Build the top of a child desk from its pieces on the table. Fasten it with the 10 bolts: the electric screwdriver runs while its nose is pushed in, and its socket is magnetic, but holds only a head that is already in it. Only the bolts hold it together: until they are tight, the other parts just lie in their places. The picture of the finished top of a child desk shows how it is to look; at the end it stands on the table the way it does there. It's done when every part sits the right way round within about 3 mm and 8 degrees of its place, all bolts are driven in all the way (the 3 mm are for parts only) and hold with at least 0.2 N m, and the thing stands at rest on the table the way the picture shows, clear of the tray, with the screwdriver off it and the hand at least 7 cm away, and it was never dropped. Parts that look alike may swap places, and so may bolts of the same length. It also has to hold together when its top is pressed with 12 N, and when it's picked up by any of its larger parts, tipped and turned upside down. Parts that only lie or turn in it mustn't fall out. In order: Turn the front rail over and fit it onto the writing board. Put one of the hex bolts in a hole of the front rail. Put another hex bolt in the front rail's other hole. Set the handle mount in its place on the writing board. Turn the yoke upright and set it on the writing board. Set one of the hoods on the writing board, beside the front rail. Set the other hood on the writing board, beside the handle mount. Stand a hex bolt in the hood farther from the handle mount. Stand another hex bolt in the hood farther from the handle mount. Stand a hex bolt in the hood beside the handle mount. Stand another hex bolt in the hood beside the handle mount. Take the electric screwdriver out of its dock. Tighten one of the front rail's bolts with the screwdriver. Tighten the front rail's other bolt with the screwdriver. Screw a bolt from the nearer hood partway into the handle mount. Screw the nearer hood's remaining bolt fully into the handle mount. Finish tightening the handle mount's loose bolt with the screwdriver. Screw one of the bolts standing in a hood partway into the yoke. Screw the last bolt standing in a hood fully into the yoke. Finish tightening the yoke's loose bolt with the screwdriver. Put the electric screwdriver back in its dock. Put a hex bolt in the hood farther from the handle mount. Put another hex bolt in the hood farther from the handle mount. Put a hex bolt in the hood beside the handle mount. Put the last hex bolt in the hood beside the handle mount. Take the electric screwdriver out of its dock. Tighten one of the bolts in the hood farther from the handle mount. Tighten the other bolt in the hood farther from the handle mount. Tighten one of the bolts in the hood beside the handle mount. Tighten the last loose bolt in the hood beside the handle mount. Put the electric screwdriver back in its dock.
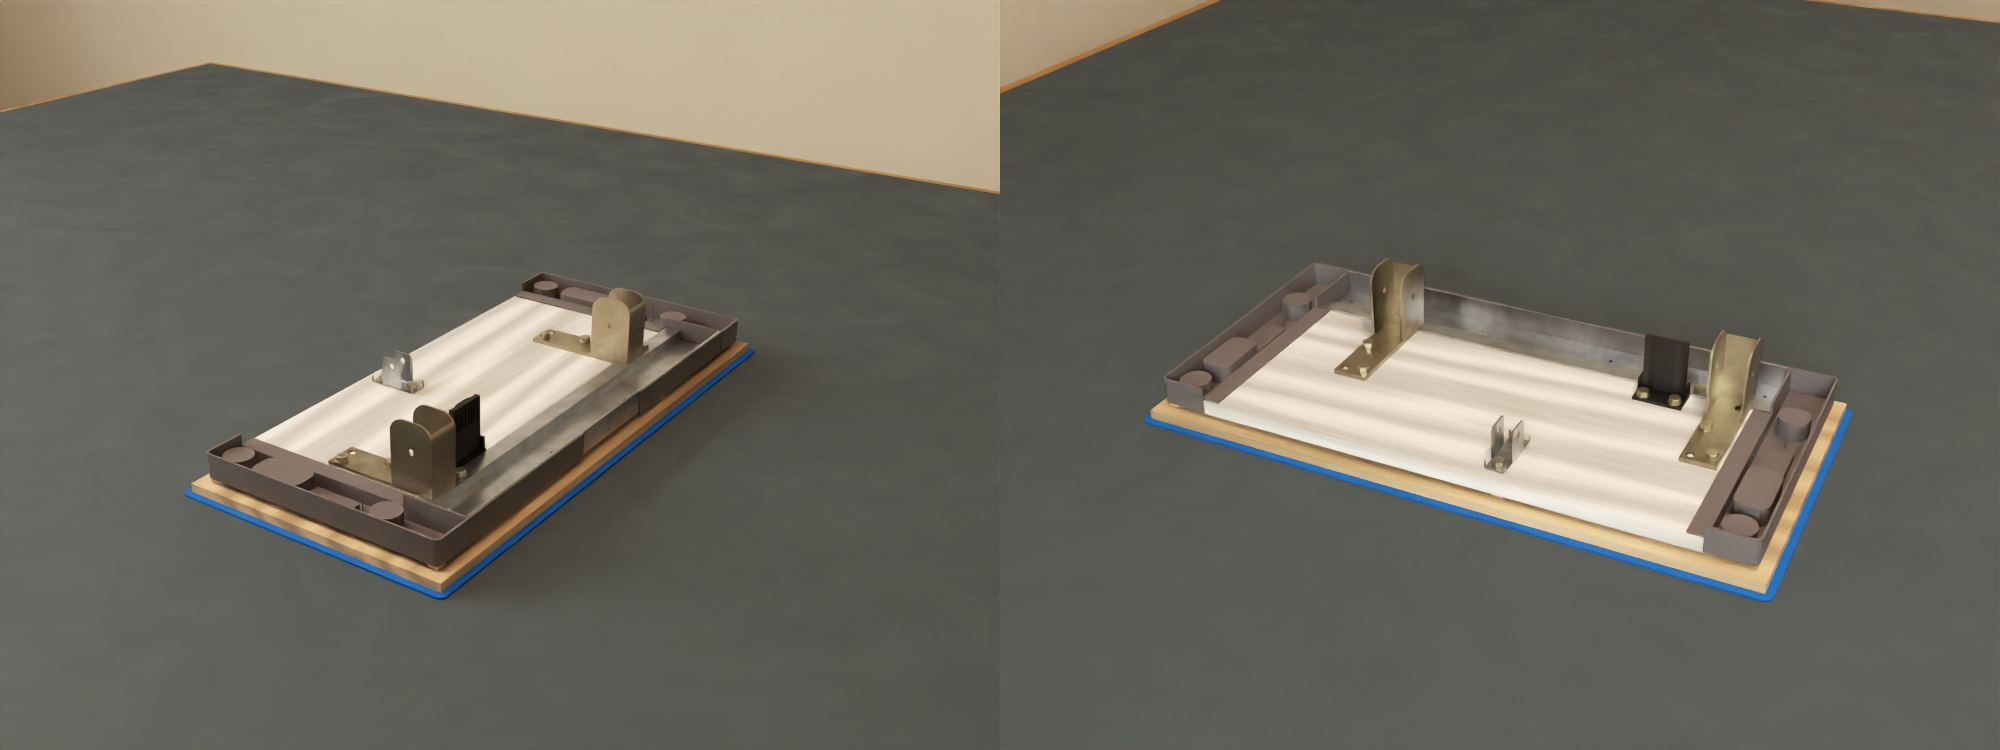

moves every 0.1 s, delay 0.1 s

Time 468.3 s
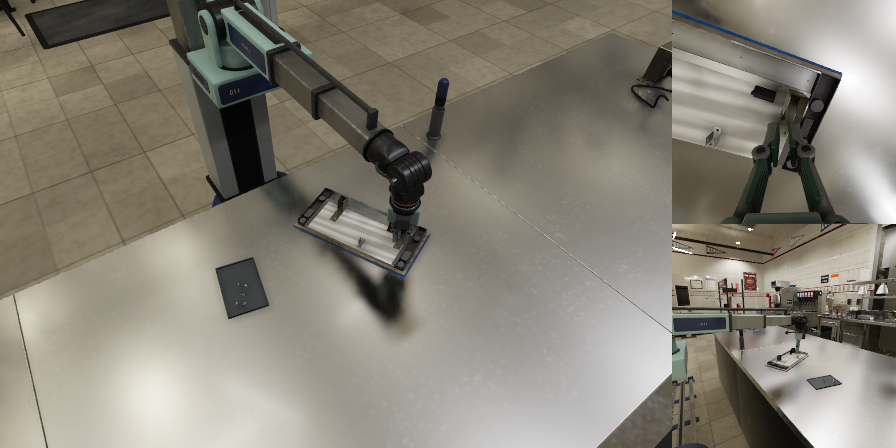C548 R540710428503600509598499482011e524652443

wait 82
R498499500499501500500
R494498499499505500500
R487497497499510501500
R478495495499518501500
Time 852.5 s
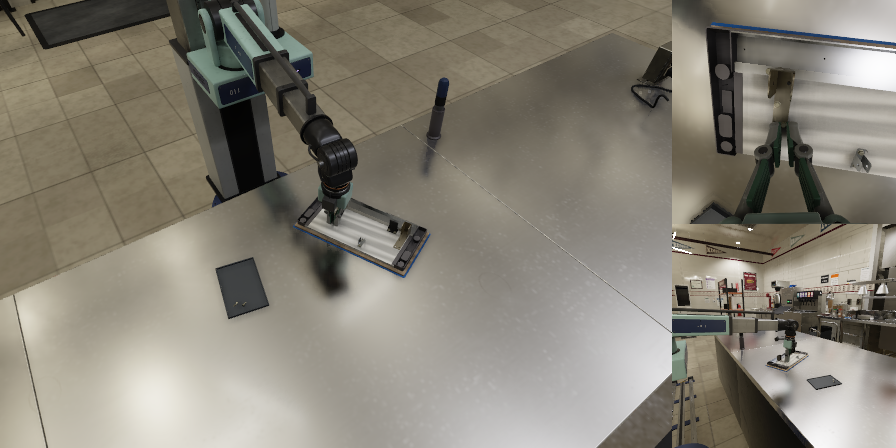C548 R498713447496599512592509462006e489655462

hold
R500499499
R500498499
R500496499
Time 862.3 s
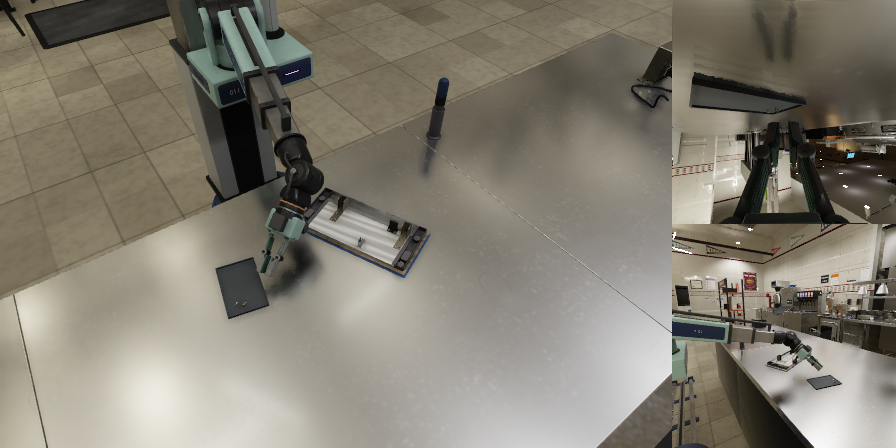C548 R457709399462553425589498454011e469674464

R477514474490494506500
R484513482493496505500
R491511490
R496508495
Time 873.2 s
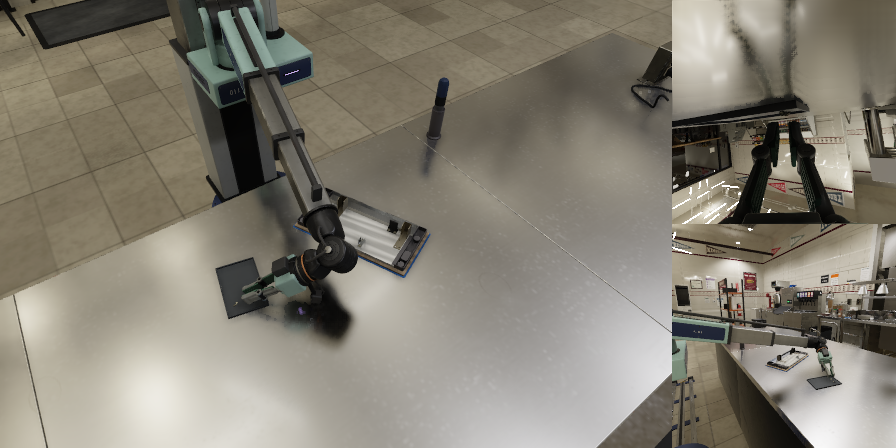C548 R451712390417555492498484401011e490678417

R498495500482527475500
R497498500482531474500
R497499500483534474500
R497500500485536474500
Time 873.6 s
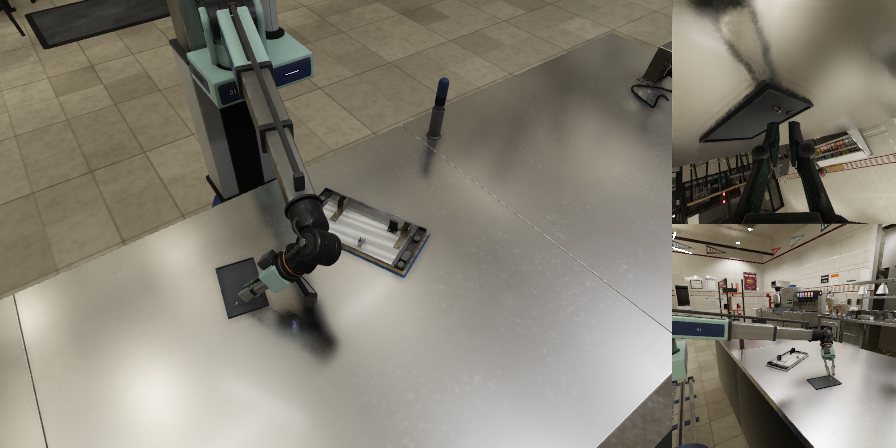C548 R451711390434575503463471412011e480666411

R498501500487537475500
R498501500490538476500
R498501500492540476500
R498500500495541477500
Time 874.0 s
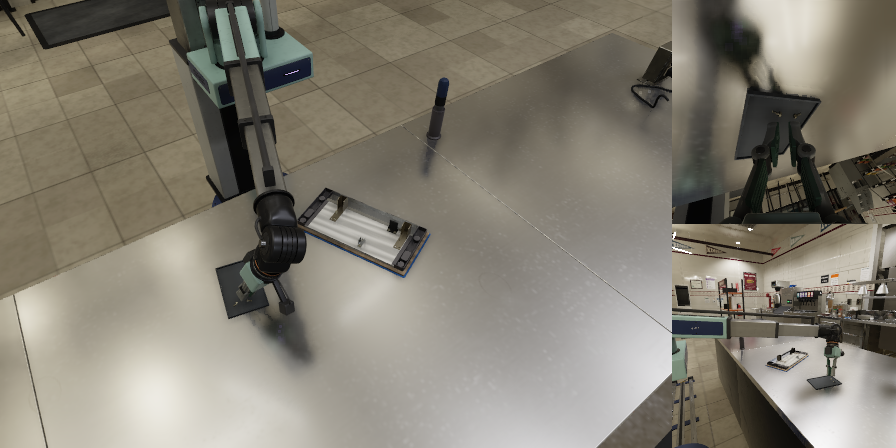C548 R450712390466593516418480447011e465658405

R497500500497542478500
R497500500500542479500
R498500499503542479500
R498499499506542479500
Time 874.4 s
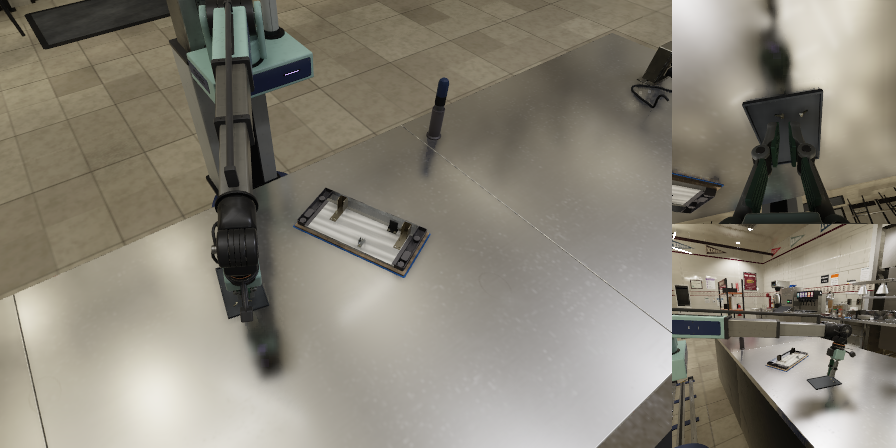C548 R449712389496597524401500487011e447655400

R498500499509541479500
R497500500512541480500
R497499500514540480500
R497499499517539480500
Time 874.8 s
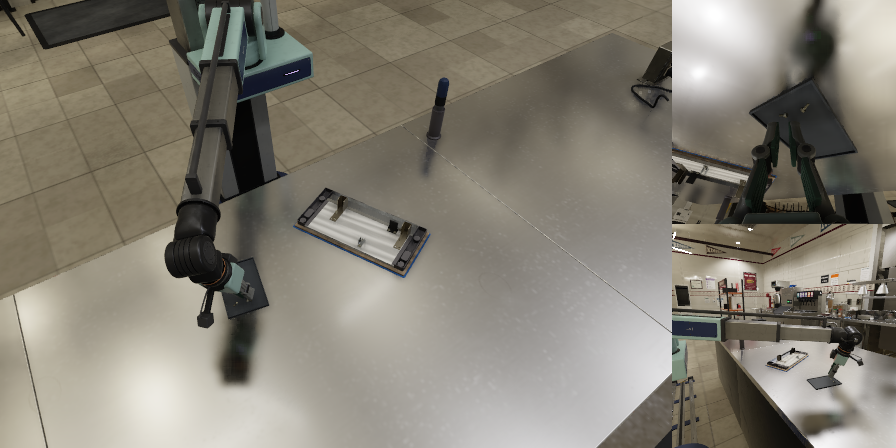C548 R449712389532591528409521535011e429659398

R497498499520537480500
R497498498522536480500
R497499499524534480500
R497499499526531480500
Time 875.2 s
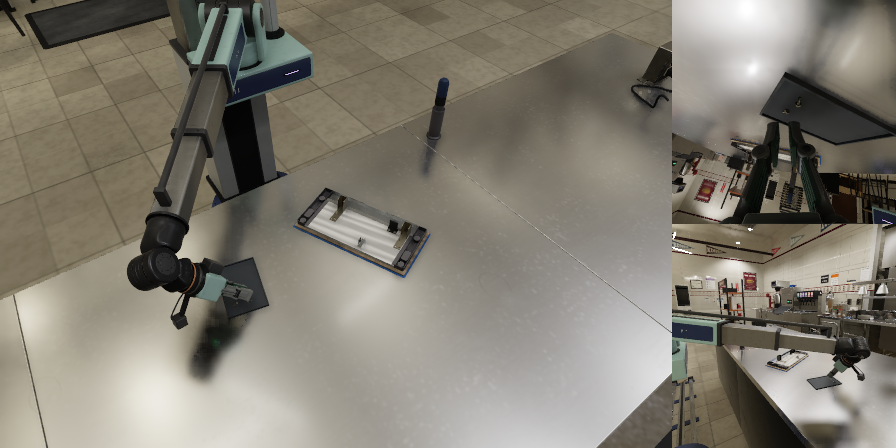C548 R448711389563572527439525575011e413667398

R497499498527528480500
R497502498526524481500
R498504498523519484500
R498507500518514487500
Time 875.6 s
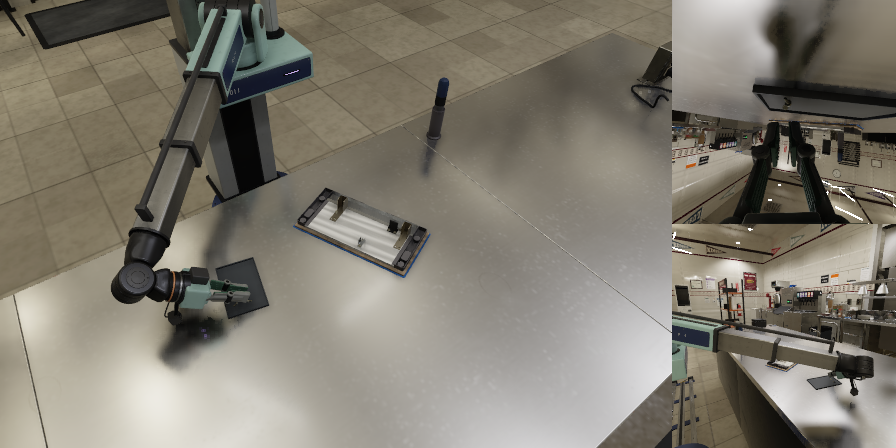C548 R447712388586546523471507595011e401680399

R499507500513510491500
R499507501508506494500
R500506500
hold
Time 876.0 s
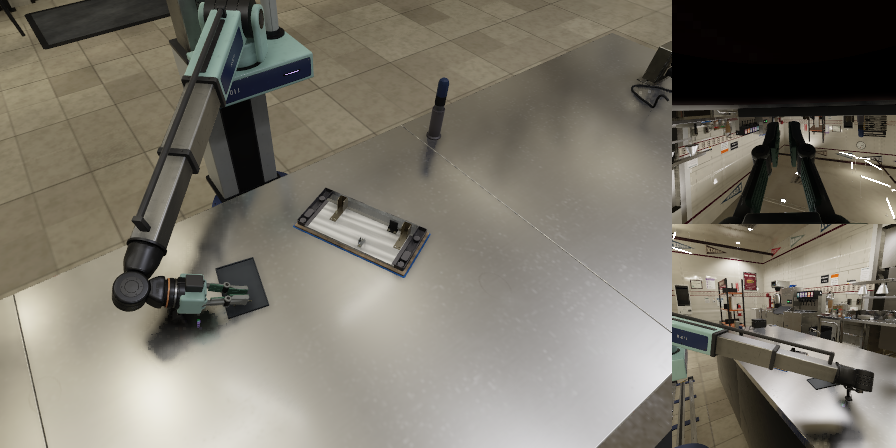C548 R446714388590538521477500597011e398687401

hold
hold
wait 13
R500501500501502500500
R501502499501505500500
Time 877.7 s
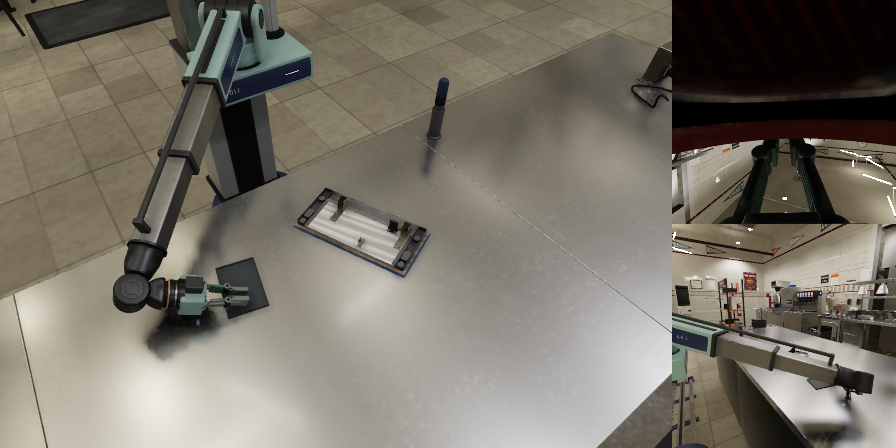C548 R446715388590538520478500598011e398688401

R502504499
R502505500500504500500
R502505500
R502504501
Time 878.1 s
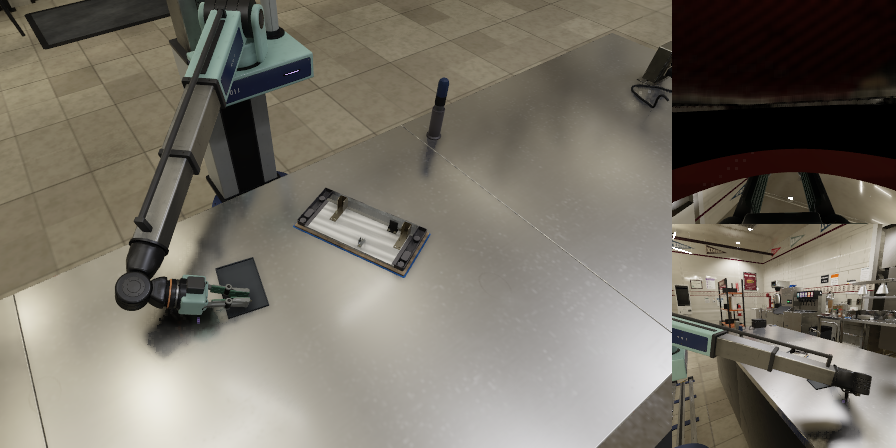C548 R447716388591538516483499598011e398689403

R502503500
R502503500
hold
R502502500
R500500500
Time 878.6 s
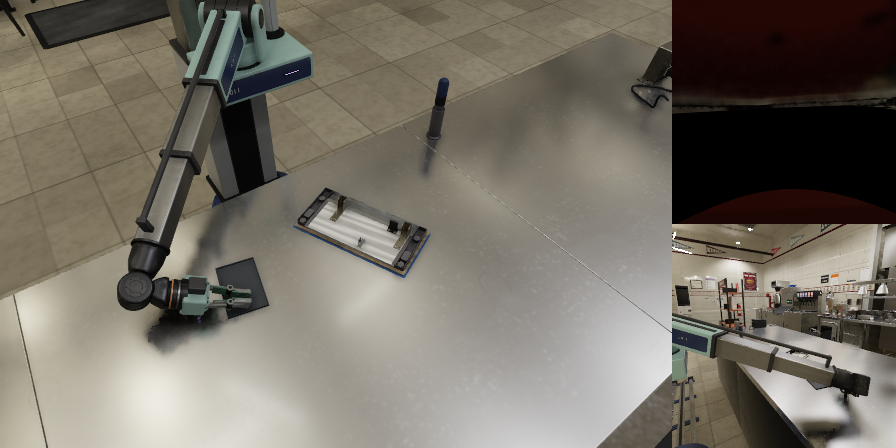C548 R448717388591538516483499599011e398690403

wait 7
R501501500
hold
R501502500
hold
R500500500
hold
hold
hold
hold
hold
hold
R500500500500500500496
hold
hold
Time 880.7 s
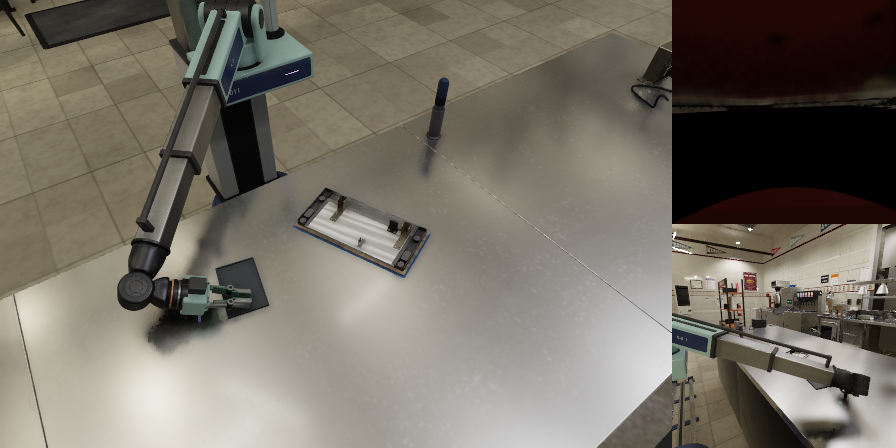C548 R448717388591538516483499599009e398690403

hold
hold
R500500500500500500497
hold
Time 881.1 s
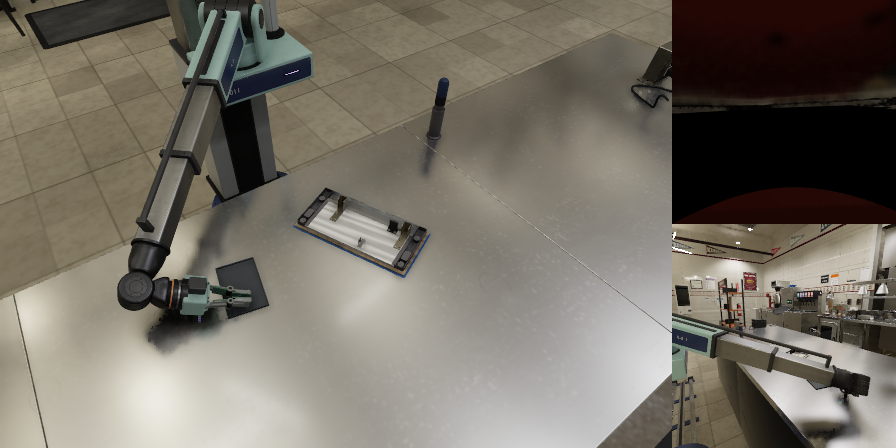C548 R448717388591538516483499599006e398690403

hold
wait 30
R501498500499499500500
R503496500498498501500
R509493499495496502500
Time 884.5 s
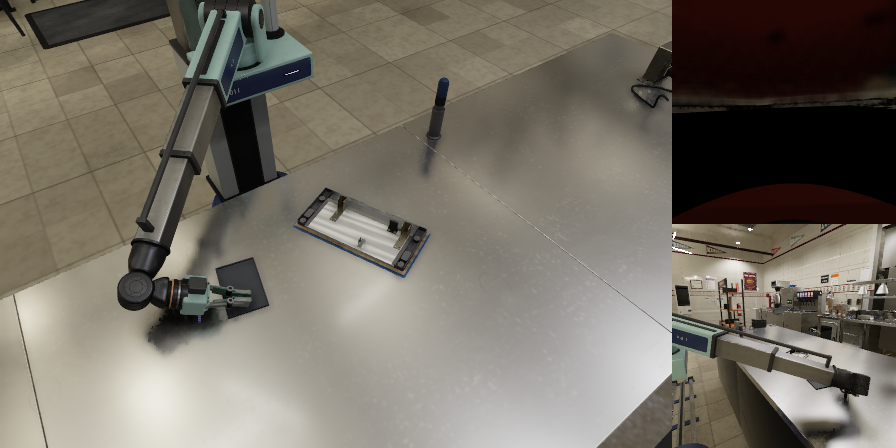C548 R448716388591538517482500598006e399689403

R516492499490494503500
R527492499484490504500
R536492499479485505500
R544494500473480506500
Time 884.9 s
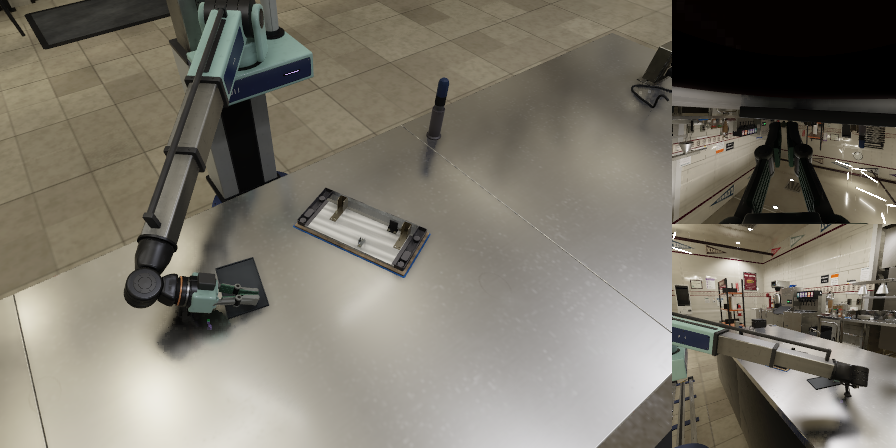C548 R457713388586546520469518593006e407683401

R550495500469477506500
R553496502467474506500
R554496504467472506500
R553496506467470506500
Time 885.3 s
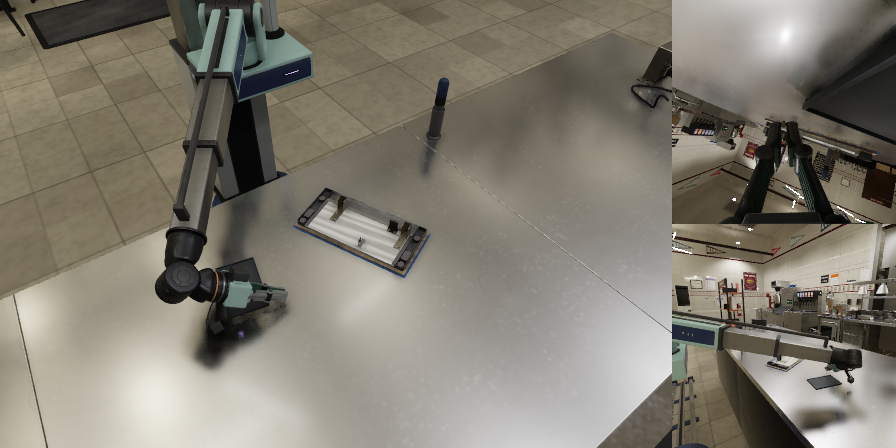C548 R473712388577559524445543572006e428675399

R552497508467469506500
R551497510468467505500
R550497513468466505500
R548497516469465504500
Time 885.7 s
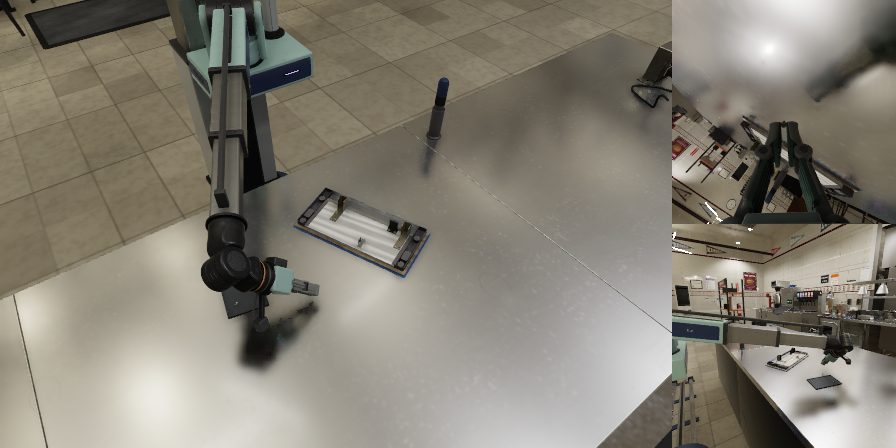C548 R490711392563573526422558526006e450667401

R546497518470464504500
R545496520471462504500
R544497523473461505500
R542497525474460505500
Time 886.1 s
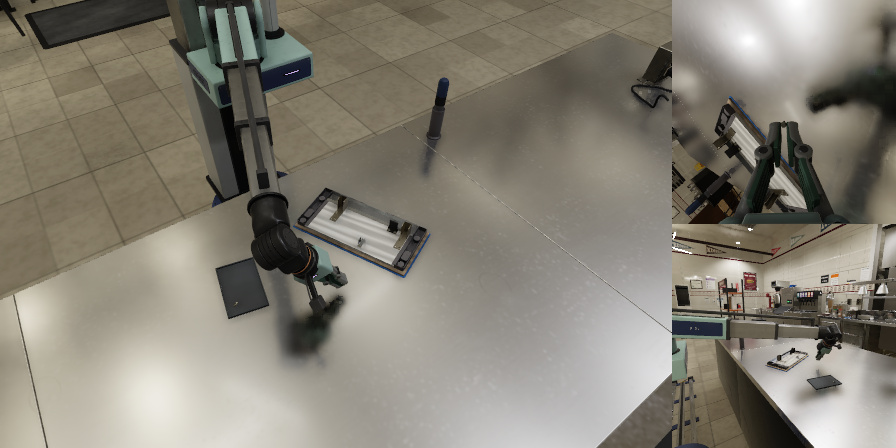C548 R506710398548585523420553471006e471660409

R541496527474460505500
R539496530475459504500
R537496532476458505500
R535497534478457505500
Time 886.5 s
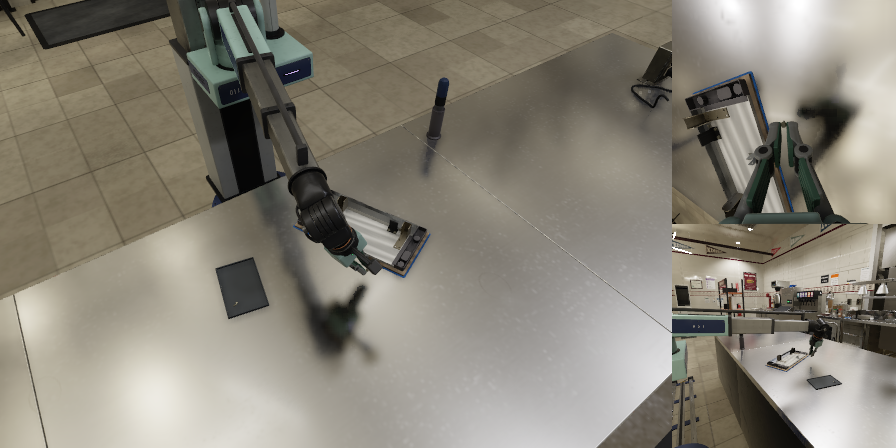C548 R519709408533593516444533424006e490655422

R534497535479457506500
R532496537480457507500
R530497538481458507500
R526499536484461507500
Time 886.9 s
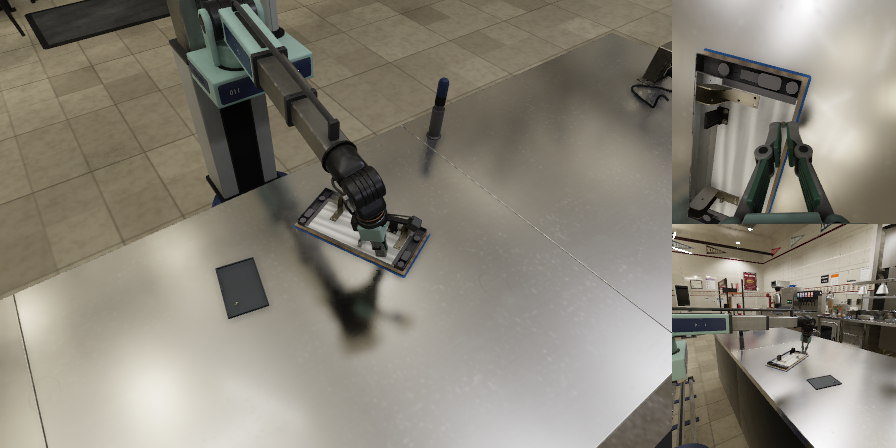C548 R530708420520598506487509401006e506651438

R522502532487466506500
R518504525491474505500
R513505519493481504500
R509506512496489502500
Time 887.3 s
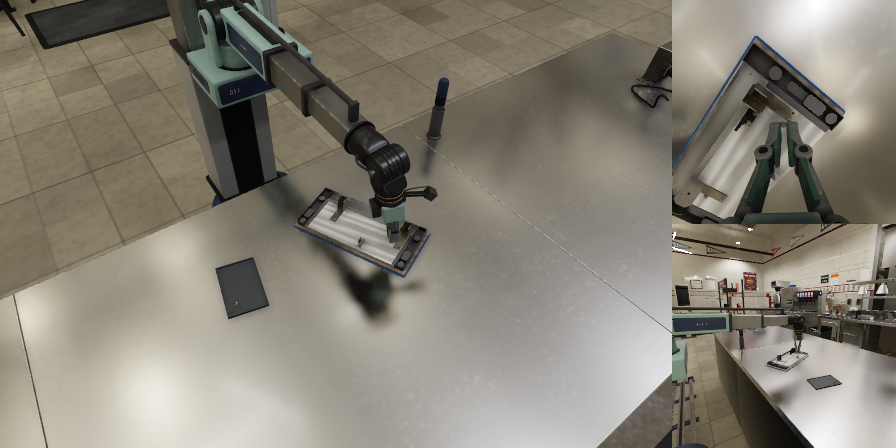C548 R536709430512599499521497402006e515651451

R504505506
R502504502
hold
hold
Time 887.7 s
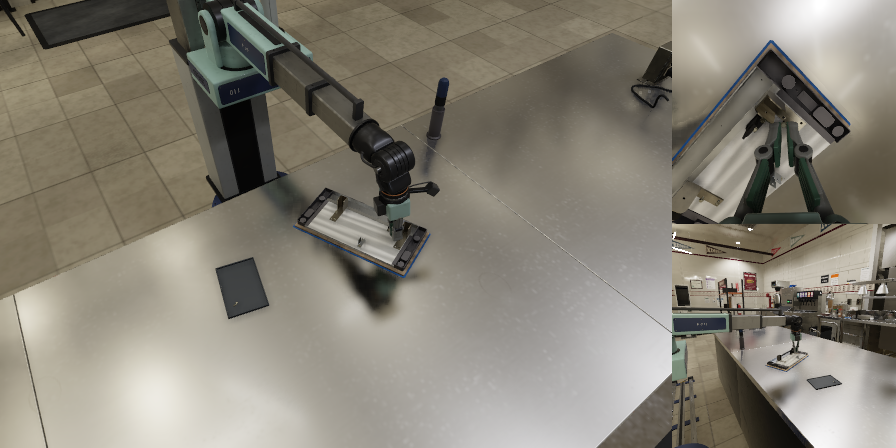C548 R537710431511599498526495404006e517652453

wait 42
R500500500500499500500
R501502500
R501504500
R501504500
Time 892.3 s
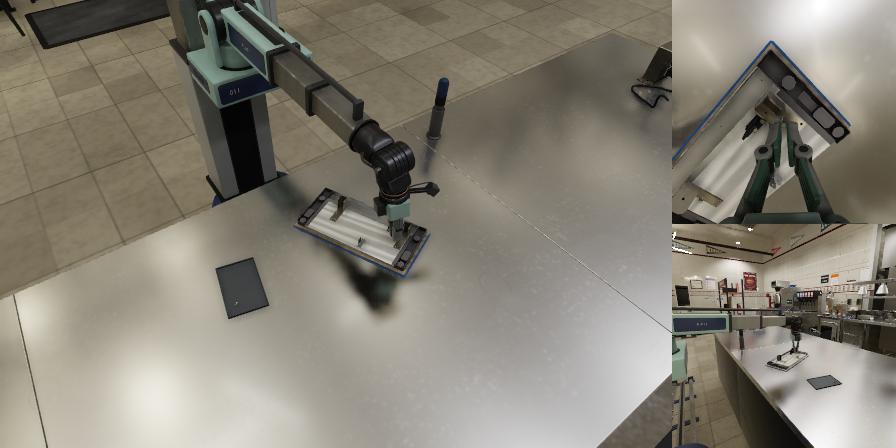C548 R538710431512599498526495404006e517653452

R501503500
hold
R500501500
hold
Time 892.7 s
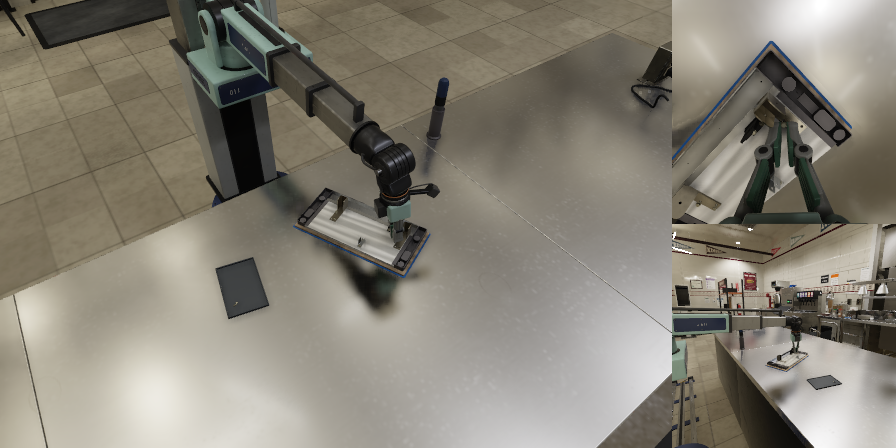C548 R538711431512599498526495404006e517654452

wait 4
R500502500
R500504500
R500506500
R500506500
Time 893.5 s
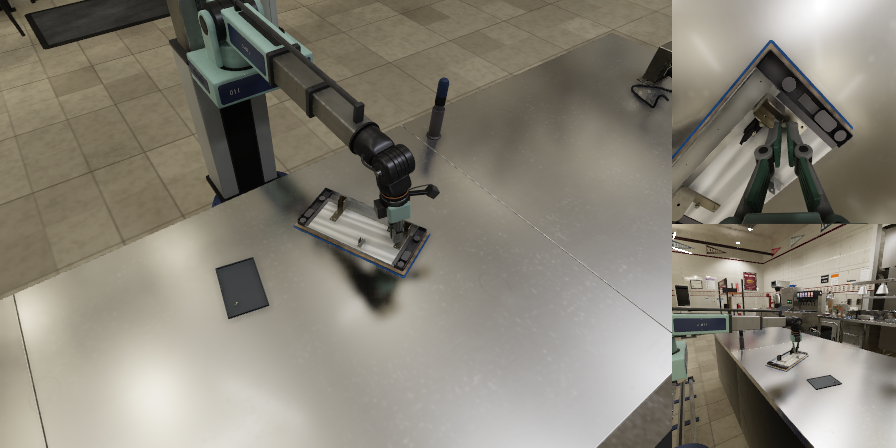C548 R538713431512599498526495404006e517655452

hold
hold
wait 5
R500500500500500500505
hold
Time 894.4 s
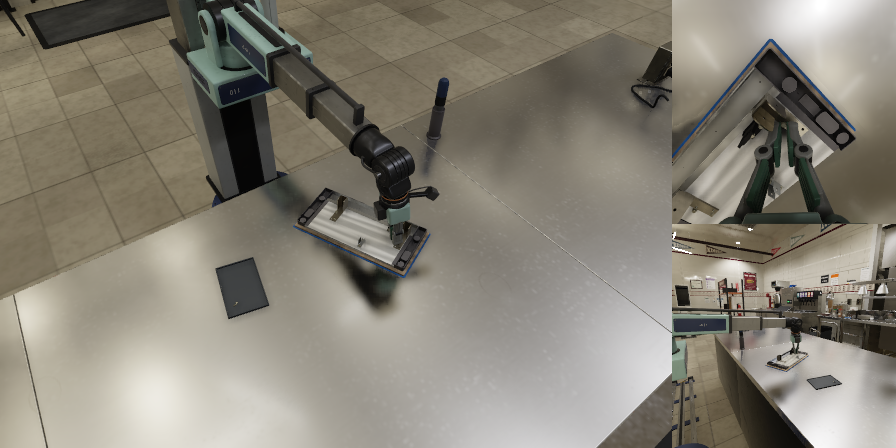C548 R538714431512599498526495404006e517655452

hold
hold
hold
R500499500
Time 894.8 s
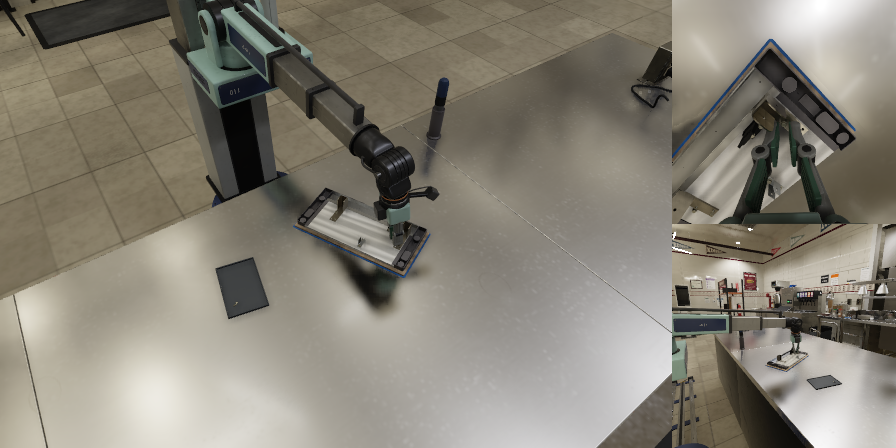C548 R538714431512599498526495404011e517655452

R500498500
R499496500
R499493500
R498492500
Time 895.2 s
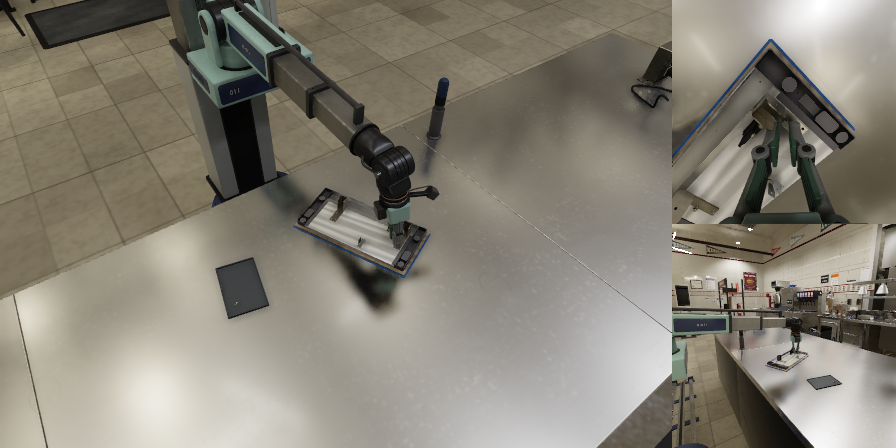C548 R538712431512599498526495404011e517654452

R498492500
R499494500
hold
hold
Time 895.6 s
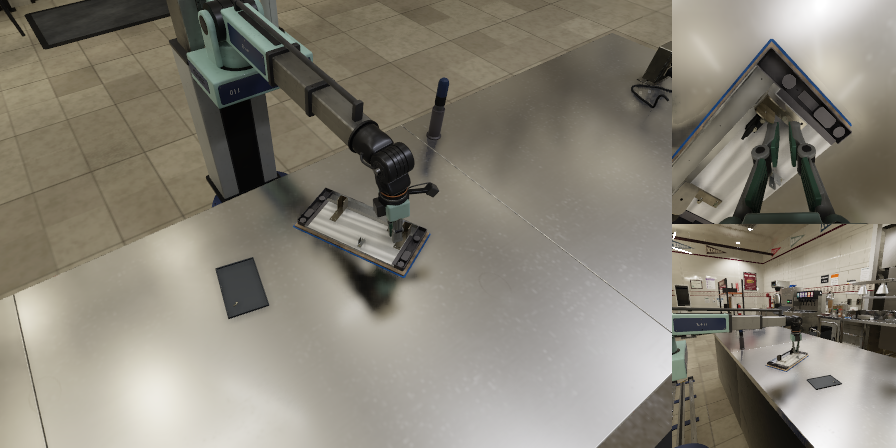C548 R537710431512599498526495404011e516652452

hold
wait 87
R499499499500500501500
R494498497498500502500
R488497494496500503500
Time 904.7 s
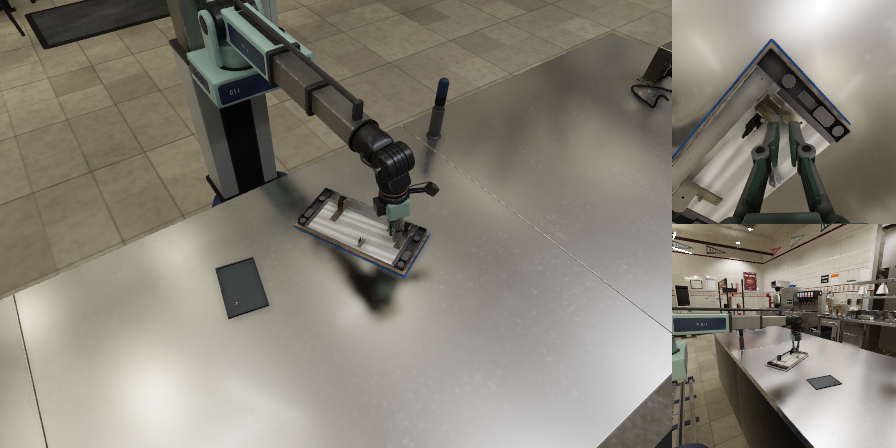C548 R536710431510599497527494404011e516652452

R478495490492499506500
R468493485489498509500
R457491480486498513500
R448490476484497515500
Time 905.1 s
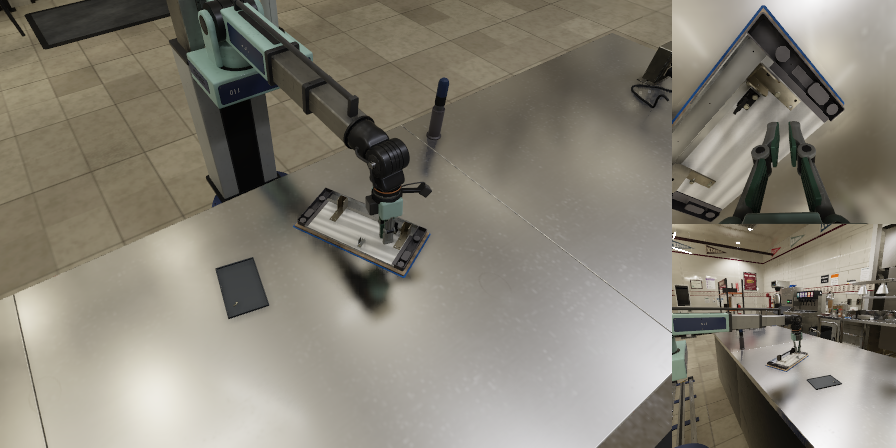C548 R525707426500599484529485406011e512650454

R442491473482497518500
R438493472482496520500
R437494472482496522500
R436495472484495523500
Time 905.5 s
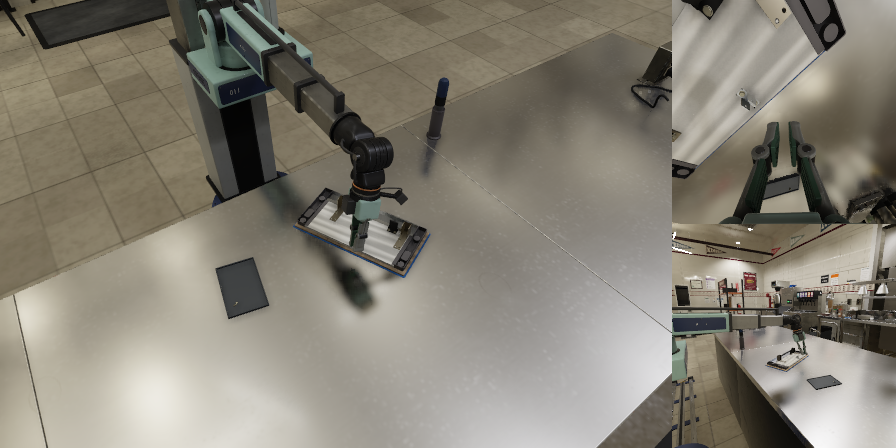C548 R507705417482593467537475411011e504651457

R436496472485495524500
R435498471486495525500
R436500471487495526500
R436501471488495526500
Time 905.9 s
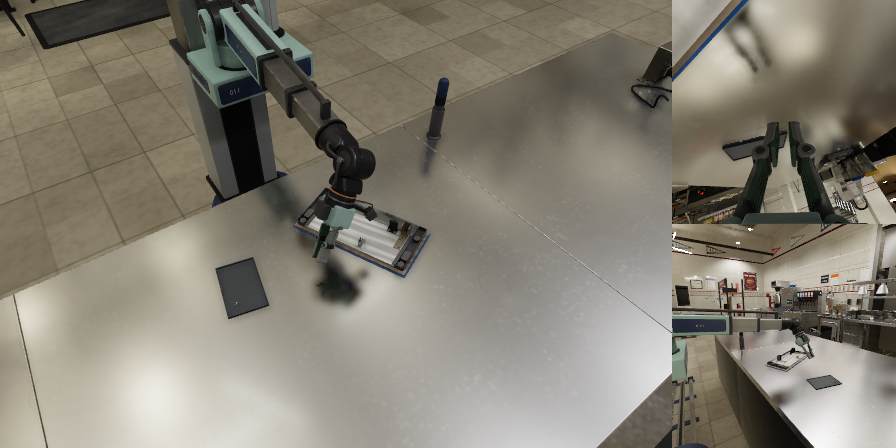C548 R485704408461578451550473417011e496658457

R437502471490494526500
R436504472492494527500
R438507473494494527500
R441511475495495526500
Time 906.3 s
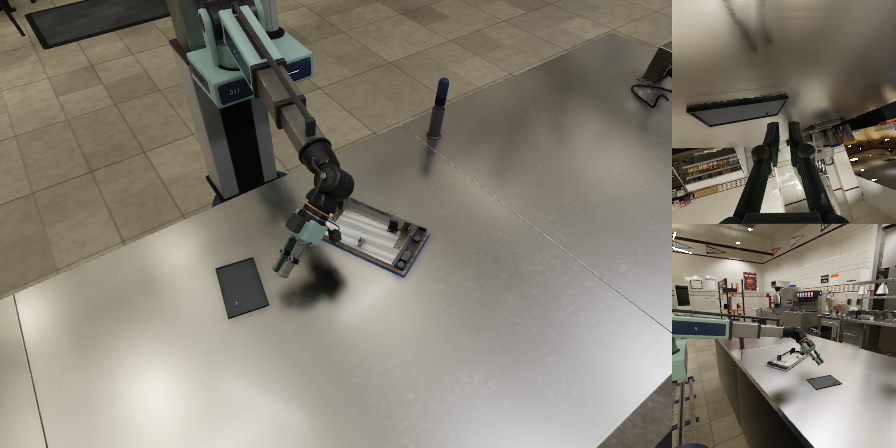C548 R464705398444558441562482424011e486668454

R449515478497496523500
R457518481498497520500
R467519485499497515500
R477517489499498511500
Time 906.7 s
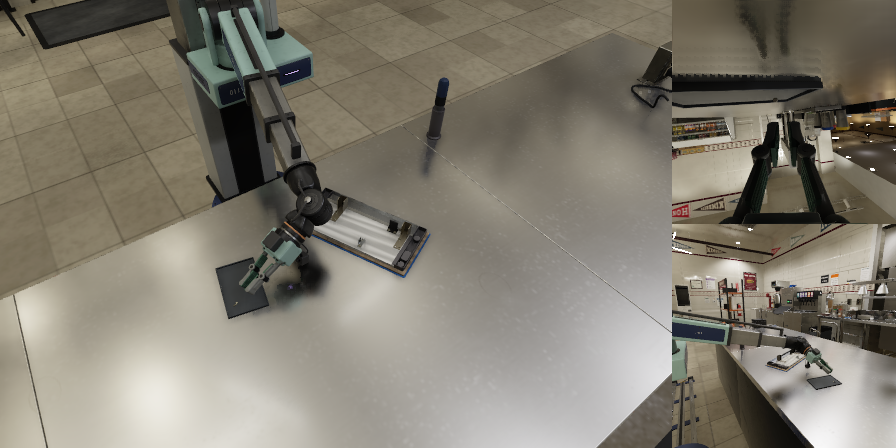C548 R448711391434540436569497427011e477681449

R486513494
R493510498500500503500
hold
R500502500500500501500
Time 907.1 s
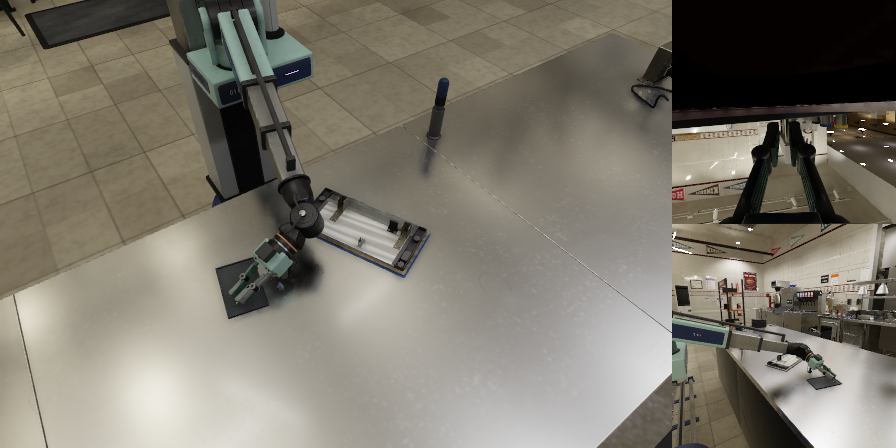C548 R445714390433537436569499427011e475686448

hold
hold
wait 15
R499502500500501500500
R499504499500502500500
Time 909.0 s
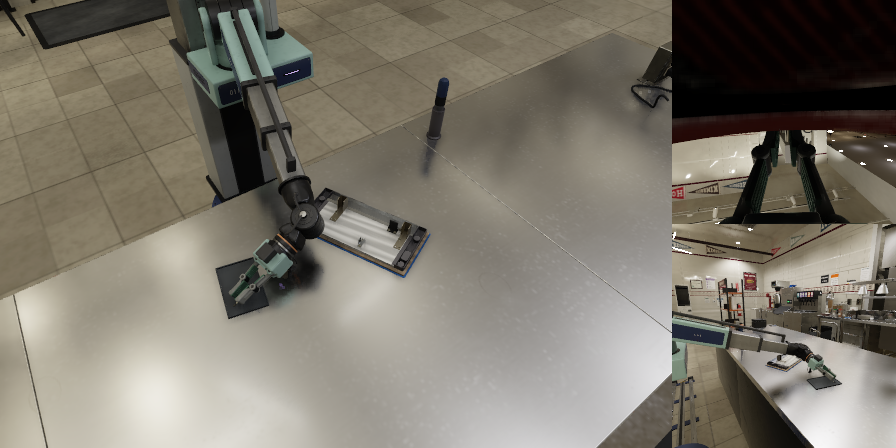C548 R445714390432537436569500427011e475687448

R499505499
R498505498
R498505499
R498504498
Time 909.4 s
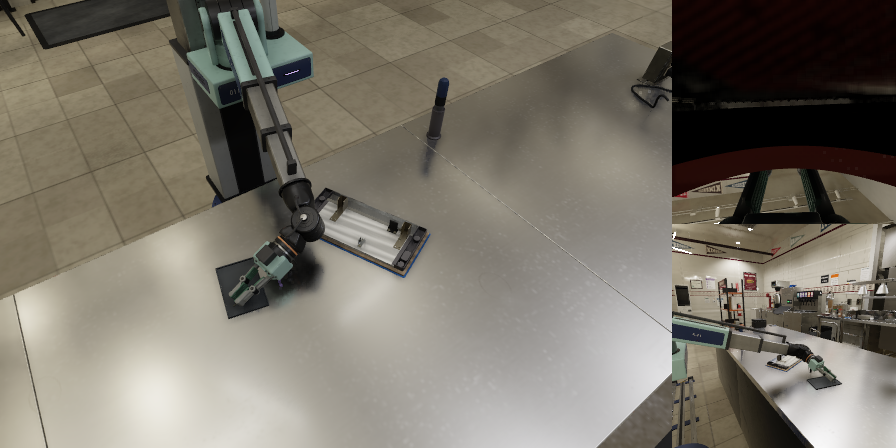C548 R445716389431536437568500426011e475688447

R499504499
R499503499
R499503499
R499502499
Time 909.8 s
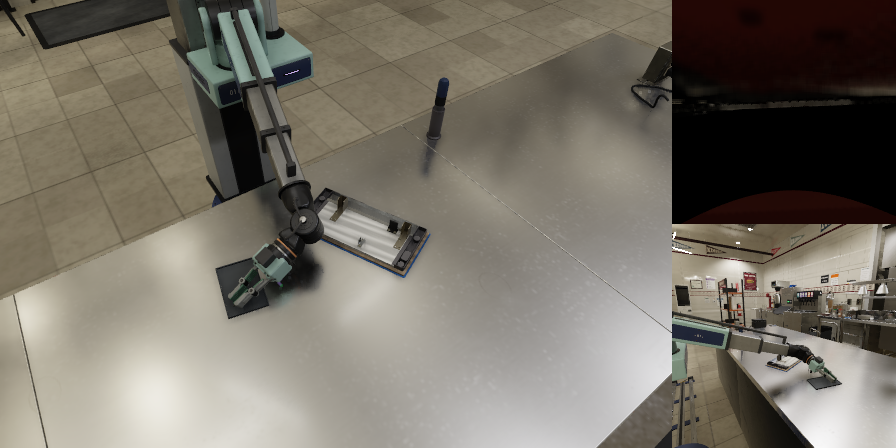C548 R444717389431536437568500426011e475689447

R499502499
hold
R500500500
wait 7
R500500500500500500494
R500500500500500500494
R500500500500500500494
